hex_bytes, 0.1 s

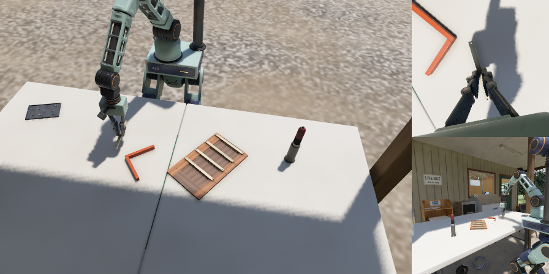R -323 975 878, 0 100 -1, -100 0 8, 10. Base. Camera 1035, 4 75 66, 100 -5 0

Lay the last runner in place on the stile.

8AB7148018037FB74DFFF800800800
